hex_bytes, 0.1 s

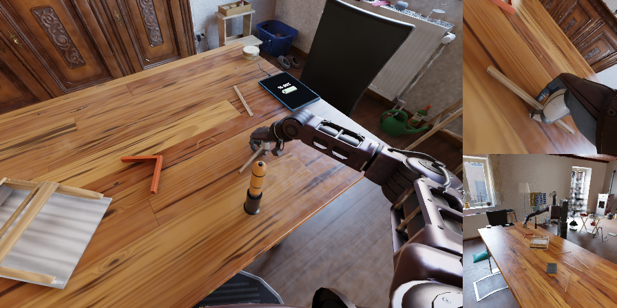R 91 545 421, 2 100 -2, -76 2 65, 12, tips 12 22 105, 13 56 105, 6 37 61, -8 34 55, -18 33 50. Base. Head -4 53. Camera 558, 0 80 60, 100 0 0

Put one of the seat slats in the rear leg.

8097E27F3800800800B9F800800800800800800800800800800800800800800800800800800800800
